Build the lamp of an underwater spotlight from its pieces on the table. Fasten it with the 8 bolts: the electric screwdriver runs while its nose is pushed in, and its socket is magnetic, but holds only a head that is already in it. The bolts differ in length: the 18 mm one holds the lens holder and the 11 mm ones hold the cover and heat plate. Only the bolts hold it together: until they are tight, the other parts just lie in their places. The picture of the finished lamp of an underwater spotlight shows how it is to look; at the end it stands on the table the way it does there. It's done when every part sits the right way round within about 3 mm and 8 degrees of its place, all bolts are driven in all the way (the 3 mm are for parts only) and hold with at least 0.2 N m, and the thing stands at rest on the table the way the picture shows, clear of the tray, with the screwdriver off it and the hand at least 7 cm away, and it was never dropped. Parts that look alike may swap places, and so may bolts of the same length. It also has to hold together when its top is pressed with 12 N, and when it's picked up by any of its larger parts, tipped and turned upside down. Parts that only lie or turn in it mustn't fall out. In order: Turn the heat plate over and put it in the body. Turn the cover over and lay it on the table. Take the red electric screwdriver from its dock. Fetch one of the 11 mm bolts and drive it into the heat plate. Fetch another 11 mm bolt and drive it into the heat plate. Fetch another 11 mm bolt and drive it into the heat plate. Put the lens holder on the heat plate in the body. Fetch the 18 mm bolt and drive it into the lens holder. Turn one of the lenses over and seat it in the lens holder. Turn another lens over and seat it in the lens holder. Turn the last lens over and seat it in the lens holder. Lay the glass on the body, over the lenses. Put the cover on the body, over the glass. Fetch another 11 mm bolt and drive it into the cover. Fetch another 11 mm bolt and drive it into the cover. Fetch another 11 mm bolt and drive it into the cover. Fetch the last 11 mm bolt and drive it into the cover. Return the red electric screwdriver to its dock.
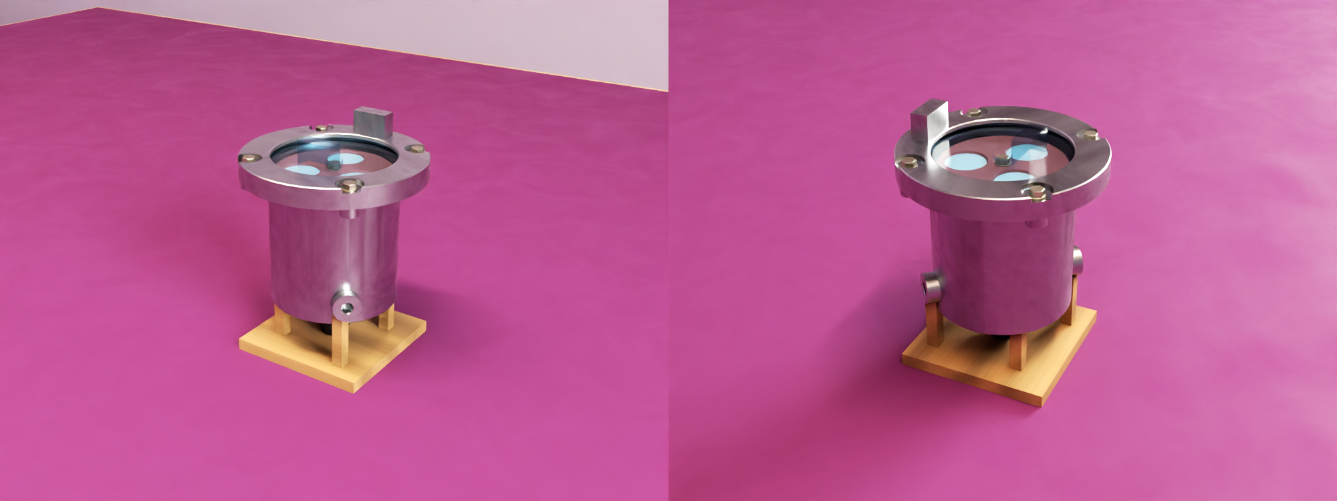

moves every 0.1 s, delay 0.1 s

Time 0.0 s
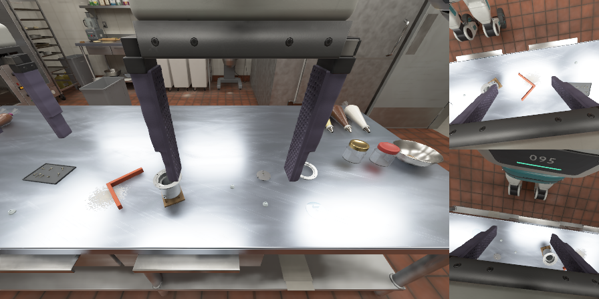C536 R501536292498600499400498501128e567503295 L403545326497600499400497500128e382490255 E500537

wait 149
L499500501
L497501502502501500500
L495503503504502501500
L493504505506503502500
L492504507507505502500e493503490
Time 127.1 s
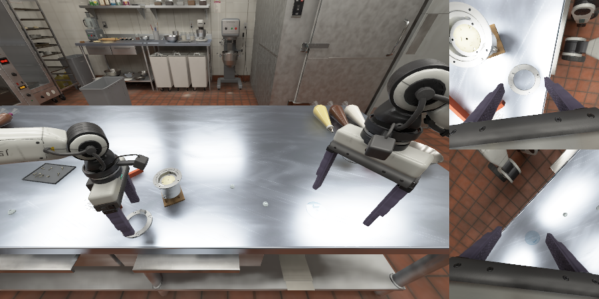C536 R566584314498600501443498582106e621543271 L430612325502600498526498403096e378523276 E500537

L499461500
L500462500
L501470500
L500479501e502490498
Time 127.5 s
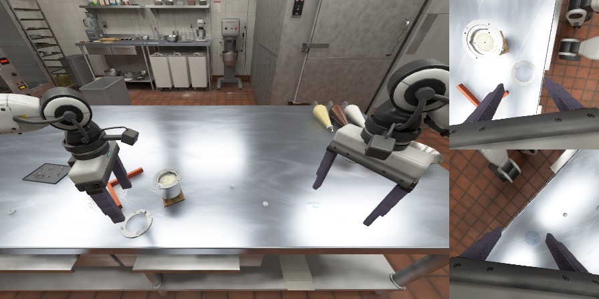C536 R566584314498600501443498582106e621543271 L430596325502600498526498403096e376518272 E500537

L500489501
hold
hold
hold
hold
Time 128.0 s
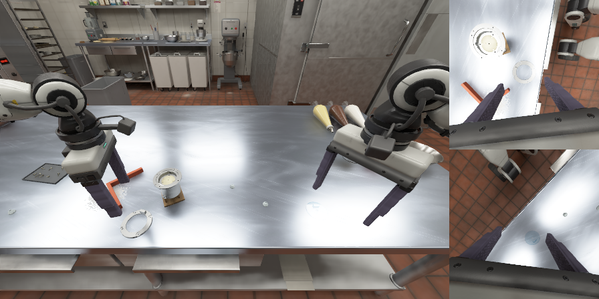C536 R566584314498600501443498582106e621543271 L430592325502600498526498403096e377516272 E500537

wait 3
B500500501
R499500501 L498500499 B500500505
R496500503500499500500 L495500497500499500500 B500500513
R492500505500498500500 L491500495500497500500 B500500521
R489500507500497500500 L488500493500497500500 B500500528
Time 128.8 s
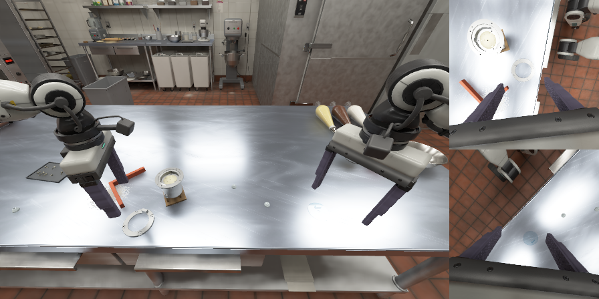C536 R566584315498600501443498582106e620543272 L429592325502600498526498404096e376516271 E500537

R488500507500497500500 L488500492500497500500 B500500534
R489500506500497500500 L489500492500497500500 B500500541
R489500506500497500500 L489500492500497500500 B500500547
R489500506500497500500 L489500492500497500500 B500500553
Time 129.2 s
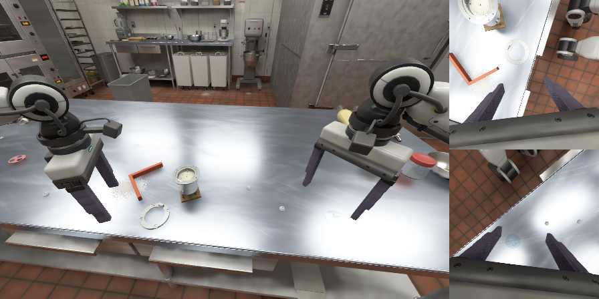C536 R561584318498600500439498579106e617543276 L424592321502600498531498405096e372518266 E500537

R490500506501497500500 L490500493499497500500 B500500559
R491499506501497500500 L491500493499497500500 B500500564
R491499505 L492500493500498500500 B500500568
R492500504500498500500 L492500494500498500500 B500500572
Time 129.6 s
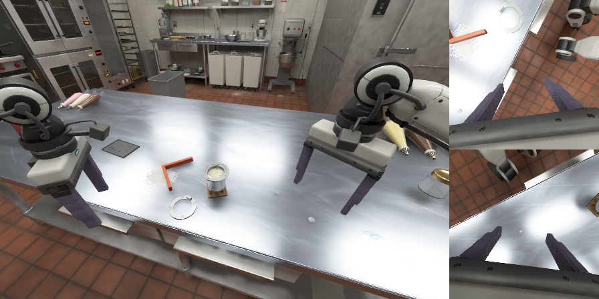C536 R556584321498600501436498576106e613543280 L420592318502600498535497406096e369520262 E500537

R492500503500498500500 L493500495500498500500 B500500575
R494500503500498500500 L494500495500498500500 B500500577
R495500503 L496500496 B500500579
R496500502501499500500 L497500497 B500500581
